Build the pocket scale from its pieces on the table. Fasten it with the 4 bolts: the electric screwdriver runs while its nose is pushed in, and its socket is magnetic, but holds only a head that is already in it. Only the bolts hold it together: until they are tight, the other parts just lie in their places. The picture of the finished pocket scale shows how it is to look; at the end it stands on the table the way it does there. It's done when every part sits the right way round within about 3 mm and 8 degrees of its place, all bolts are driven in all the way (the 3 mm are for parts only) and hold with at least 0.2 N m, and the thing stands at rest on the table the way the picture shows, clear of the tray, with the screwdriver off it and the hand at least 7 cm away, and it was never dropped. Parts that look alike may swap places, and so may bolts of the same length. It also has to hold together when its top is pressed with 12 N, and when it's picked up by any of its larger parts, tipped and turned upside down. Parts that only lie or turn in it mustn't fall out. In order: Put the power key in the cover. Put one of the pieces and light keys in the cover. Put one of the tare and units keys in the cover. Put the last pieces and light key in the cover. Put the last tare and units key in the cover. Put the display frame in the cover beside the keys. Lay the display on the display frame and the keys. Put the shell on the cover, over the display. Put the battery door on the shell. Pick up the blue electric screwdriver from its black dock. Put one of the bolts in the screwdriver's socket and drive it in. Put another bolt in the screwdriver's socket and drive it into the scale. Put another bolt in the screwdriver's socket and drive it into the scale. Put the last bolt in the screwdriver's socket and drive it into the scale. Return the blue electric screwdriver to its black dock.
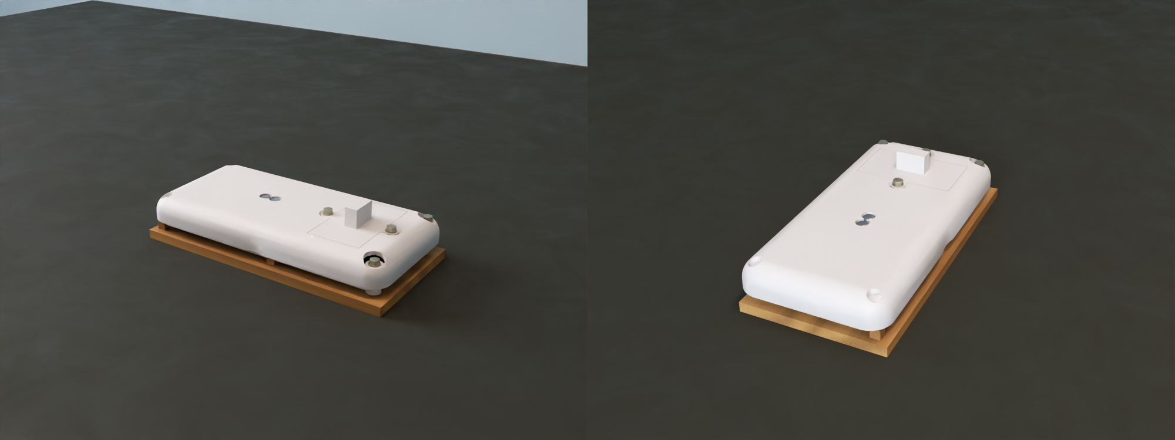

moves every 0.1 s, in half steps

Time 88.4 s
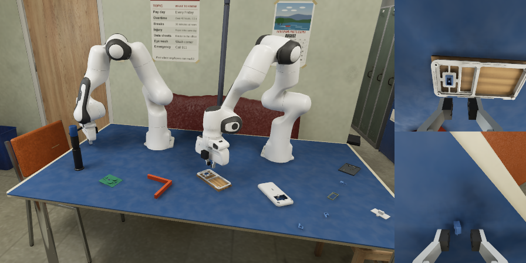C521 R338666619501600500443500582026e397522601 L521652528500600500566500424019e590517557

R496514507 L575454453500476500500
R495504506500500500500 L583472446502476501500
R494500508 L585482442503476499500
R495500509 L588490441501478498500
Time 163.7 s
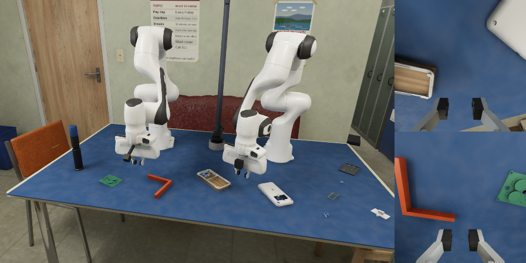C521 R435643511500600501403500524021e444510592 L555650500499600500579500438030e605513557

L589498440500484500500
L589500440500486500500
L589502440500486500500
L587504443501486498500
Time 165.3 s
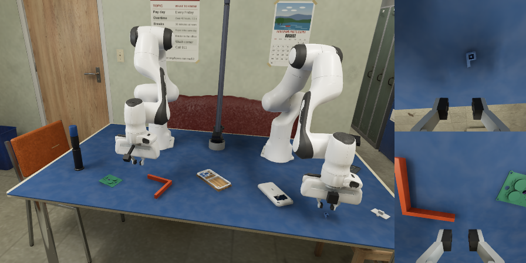C521 R435643511500600501403500524021e444510592 L627656452499600500597501474030e627525535

L523528485
L509516491498498499500
hold
hold
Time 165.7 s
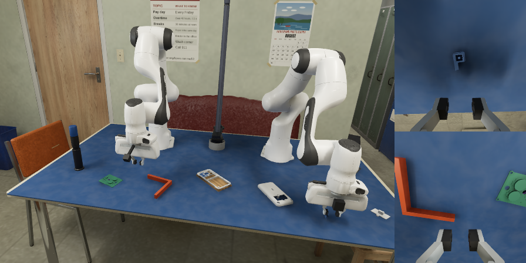C521 R435643511500600501403500524021e444510592 L630660449499600500597501477030e628528532

hold
hold
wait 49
L502504505500498500494
L504508515501496498500
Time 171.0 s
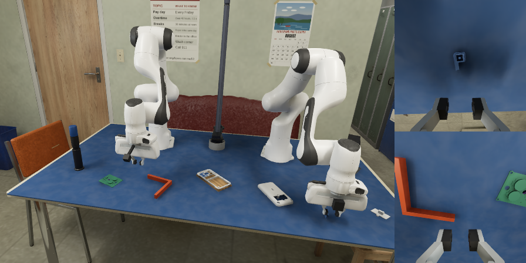C521 R435643511500600501403500524021e444510592 L630660450500600499597500478030e628528532

L505514530501492498500
L506520541500488500500
L506526546500486500500
L506526537500490500500
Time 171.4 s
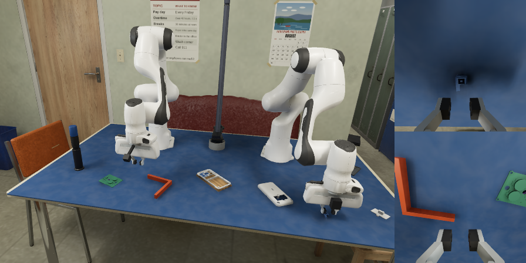C521 R435643511500600501403500524021e444510592 L631664457500600500599500485024e627527533

L504522522500494500500
L504518511
L501514503
L500508500
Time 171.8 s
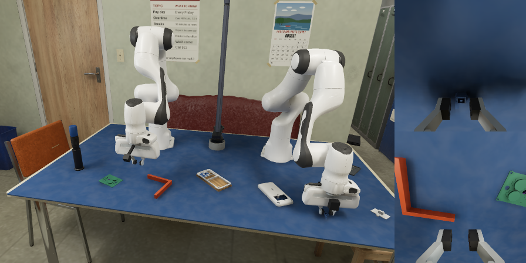C521 R435643511500600501403500524021e444510592 L632668460500600500599500488024e628528532

L500504500
hold
hold
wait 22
L500500500500500500497
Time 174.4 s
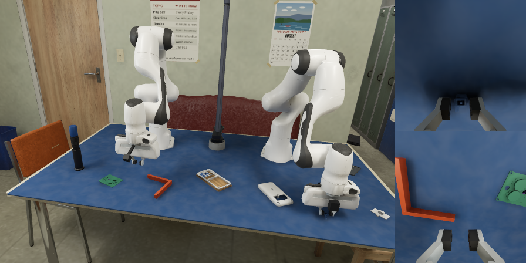C521 R435643511500600501403500524021e444510592 L632669460500600500599500488024e628529531

hold
L500500500500500500497
hold
L500500500500500500497
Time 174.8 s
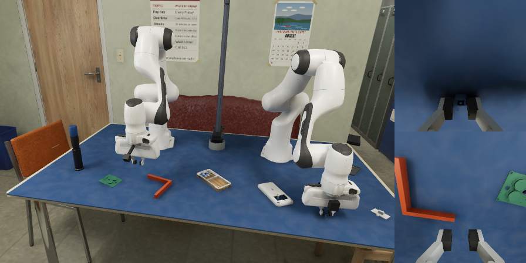C521 R435643511500600501403500524021e444510592 L632669460500600500599500488016e628529531

hold
L500500500500500500497
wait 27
L500500500500500500494
L497490501
L497474501500500500494
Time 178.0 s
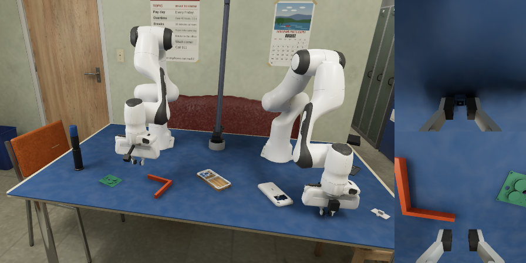C521 R435643511500600501403500524021e444510592 L632668461500600500599500488016e628528532

L487450509500504500500
L471434521502510501500
L450434533500516500500
L430450545501518498500
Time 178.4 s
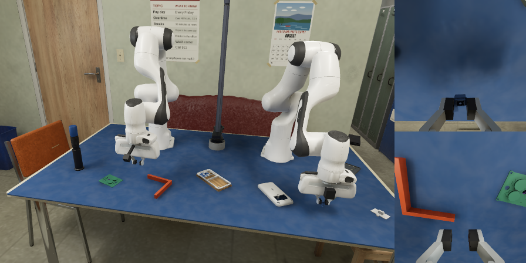C521 R435643511500600501403500524021e444510592 L626656464500600499598500482016e625520541

L414470555503518499500
L410484558502518501500
L409494560502518501500
L409496560500518500500
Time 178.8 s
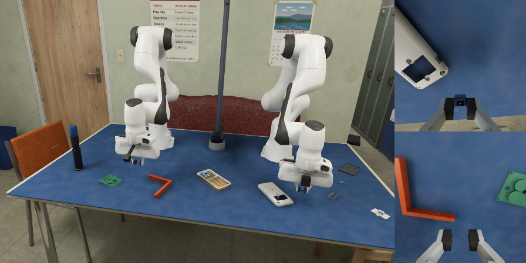C521 R435643511500600501403500524021e444510592 L608652477500600500595500469016e619514551

L412498559500518500500
L413502557502518501500
L410502558502518501500
L410500558502518501500
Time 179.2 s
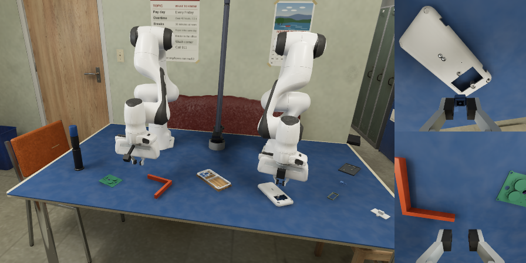C521 R435643511500600501403500524021e444510592 L589652489501600500590499457016e613512556

L410498558499518502500
L409500560500516500500
L409500560502516501500
L410502562502518501500
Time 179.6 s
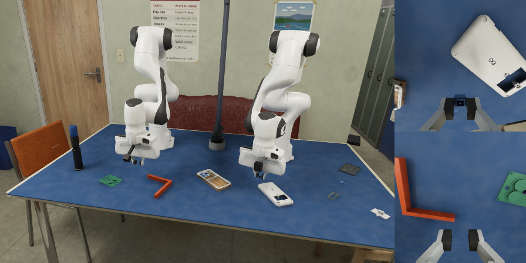C521 R435643511500600501403500524021e444510592 L570651502501600500584499446016e608511560

L409500560501518503500
L408500559499518502500
L406500558500518500500
L406500558502518501500
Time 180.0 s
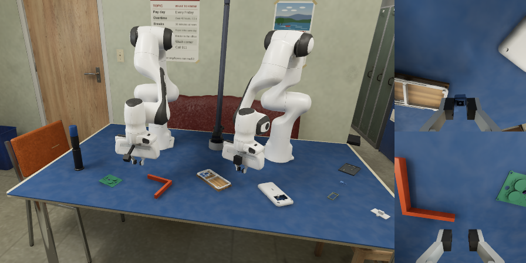C521 R435643511500600501403500524021e444510592 L551651515500600499577499436016e603511562

L408500559502518501500
L409502560501518503500
L410508562499518502500e469514486
L412512559500518500500
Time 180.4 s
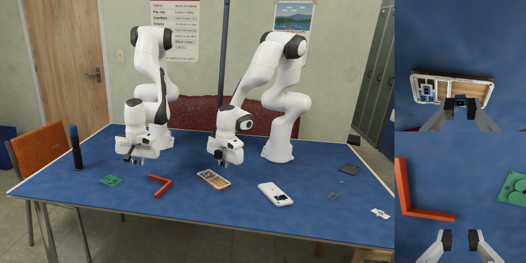C521 R435643511500600501403500524021e444510592 L532652528500600500568500427016e596513561

L423524551502516501500
L440536539501514503500
L462542526501510503500
L479538514499506502500
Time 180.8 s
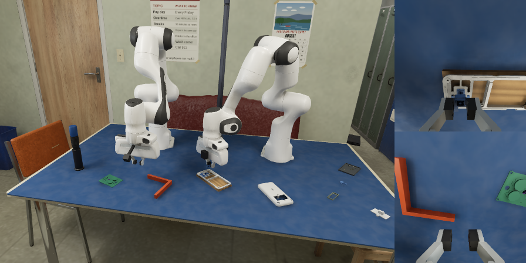C521 R435643511500600501403500524021e444510592 L519659537500600500560500420016e587519556

L491530504
L497524501
L503516499
hold
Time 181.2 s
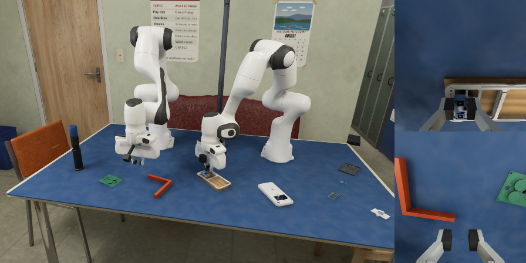C521 R435643511500600501403500524021e444510592 L518664538500600500559500419016e583522554

hold
L500500500
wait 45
L500502500
L500504500
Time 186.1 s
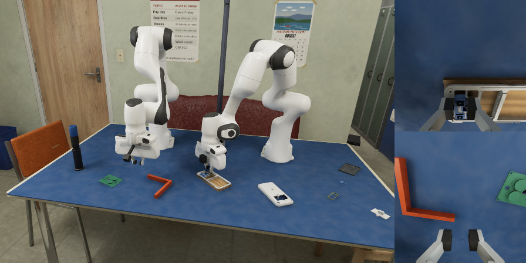C521 R435643511500600501403500524021e444510592 L518664537500600500559500419016e583522554

L500506500
L500506500
hold
hold
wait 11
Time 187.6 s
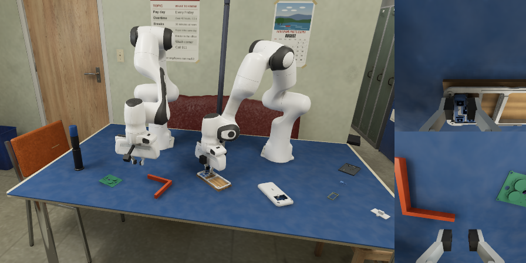C521 R435643511500600501403500524021e444510592 L518665537500600500559500419016e583523553

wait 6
L500500500500500500515
L500500500500500500505
hold
hold
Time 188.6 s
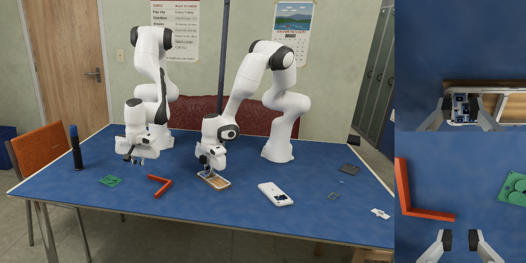C521 R435643511500600501403500524021e444510592 L518665537500600500559500419021e583523553

hold
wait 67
L500494500
L502482501
L510464494500496500500
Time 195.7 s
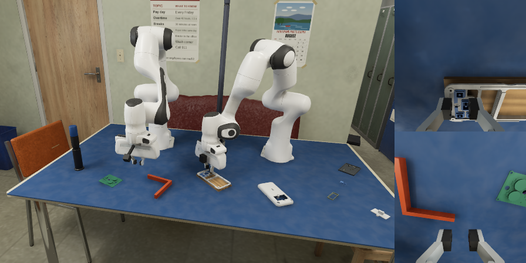C521 R435643511500600501403500524021e444510592 L518663538500600500559500420021e584522554

L529446483500490500500
L549440469500486500500
L571452457500482500500
L583470450503480499509
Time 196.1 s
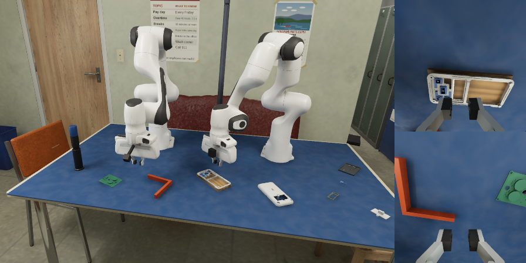C521 R435643511500600501403500524021e444510592 L530652530499600499568500427021e594514561

L590484447503480499500
L592492446501480498500
L593496449498480499500
L592498450498480499500
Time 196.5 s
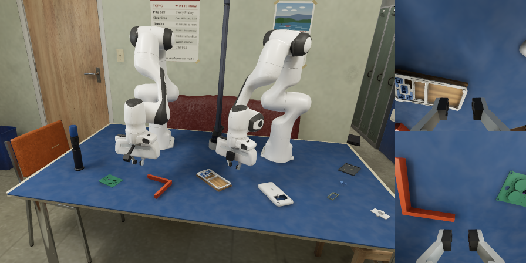C521 R435643511500600501403500524021e444510592 L549650519499600500578501437030e602510564

L591500449501480498500
L590500447501480498500
L591500445501480498500
L590498447498480499500
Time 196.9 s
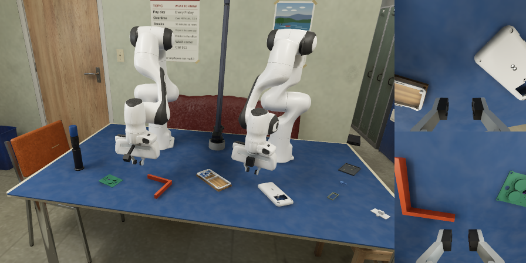C521 R435643511500600501403500524021e444510592 L568650508499600500586501449030e607509564

L591498448498480499500
L592500450500478500500
L596502452501478498500
L598502457499480497500
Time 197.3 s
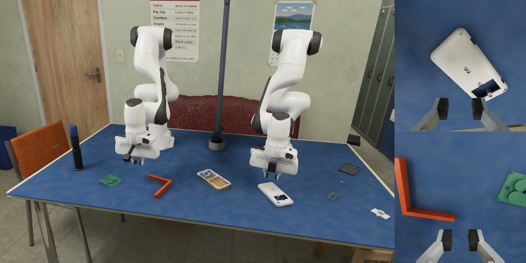C521 R435643511500600501403500524021e444510592 L588650497499600500593501463030e612509562

L599500467498480499500
L600498479500480500500
L602496493500478500500
L603496505499478497500
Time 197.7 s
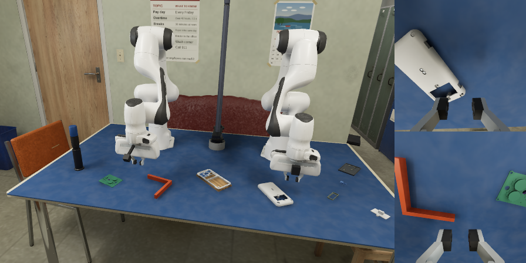C521 R435643511500600501403500524021e444510592 L609650493499600500597501477030e617509562

L603498518499480497500
L601500526500480500500
L600500528500480500500
L598500527501480498500
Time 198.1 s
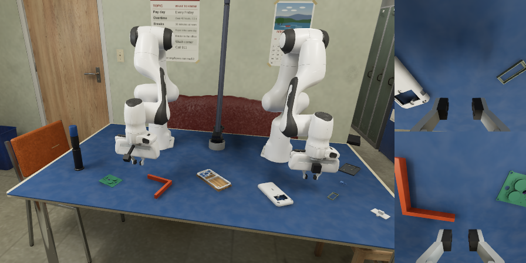C521 R435643511500600501403500524021e444510592 L630650498499600500600501491030e622508565

L601498526501480498500
L603498527501480498500
L605498526500480500500
L604500525500480500500
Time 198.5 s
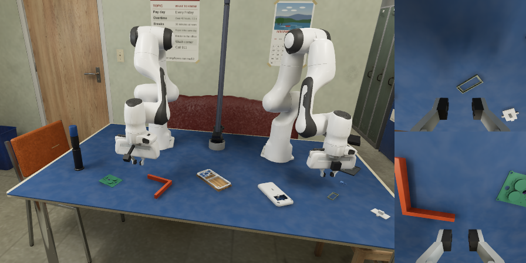C521 R435643511500600501403500524021e444510592 L652649503499600499600501506030e627508567

L603504527501480498500
L599510530501480498500
L596520531501480498500
L584532529501480498500
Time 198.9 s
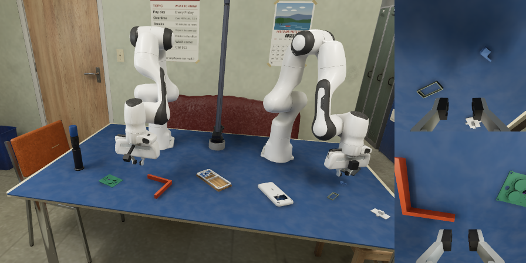C521 R435643511500600501403500524021e444510592 L673652510499600500598501520030e633509565

L564540519501484498500
L544540511501488498500
L527530505
L512518504498496499500
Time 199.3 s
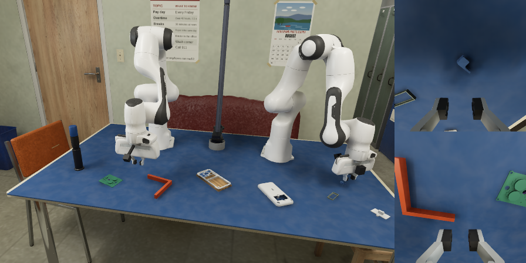C521 R435643511500600501403500524021e444510592 L682659512500600500596500527030e640514557

L504506500
hold
hold
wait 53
L498500499500502500506
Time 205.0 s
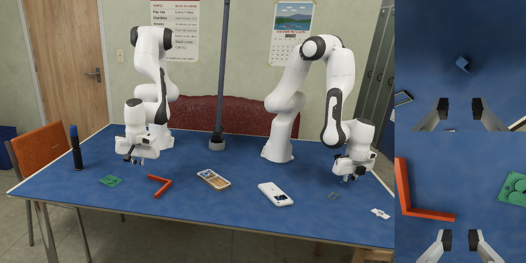C521 R435643511500600501403500524021e444510592 L682660512500600499596500528030e641514556

L496502498500510500500
L494502499500522500500
L488504496500540500500
L484504492499554502500
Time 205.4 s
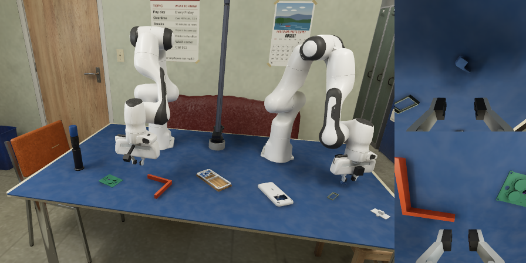C521 R435643511500600501403500524021e444510592 L680660511500600500599500512036e641514556

L482506491497560501500
L484504492497560501500
L486504493497554501500
L488502494499542502500
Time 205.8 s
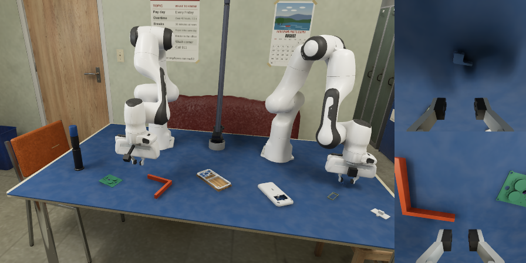C521 R435643511500600501403500524021e444510592 L677661510499600499595501469036e643515557

L490502497500528500500
L495500497500518500500
hold
hold
